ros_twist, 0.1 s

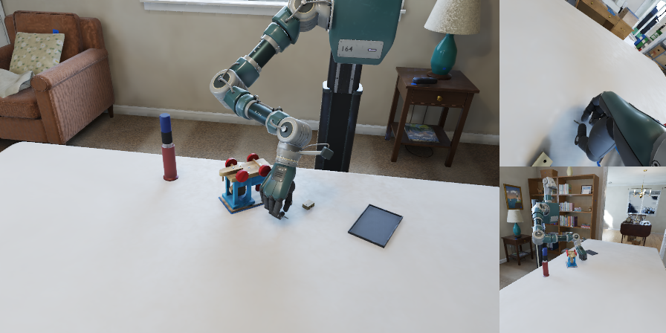R 543 -168 8, -7 9 -99, 91 -41 -11, 0, tips 18 37 106, 18 57 108, 6 43 74, -10 40 66, -21 39 59. Base. Camera 1398 -135 662, -85 -13 -51, -15 99 1

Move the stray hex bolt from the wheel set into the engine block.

twist: {linear: {x: 0.003, y: -0.001, z: -0.019}, angular: {x: 0.00, y: 0.00, z: 0.00}}
gripper: {position: 0.000}
thumb: {thumb_x: 0.000, thumb_y: 0.000, thumb_z: 0.000}
index: {index_x: 0.000, index_y: 0.000, index_z: 0.000}
middle: {middle_x: 0.000, middle_y: 0.000, middle_z: 0.000}
ring: {ring_x: 0.000, ring_y: 0.000, ring_z: 0.000}
little: {little_x: 0.000, little_y: 0.000, little_z: 0.000}
cmd_vel: {linear: {x: 0.000, y: 0.000}, angular: {z: 0.00}}
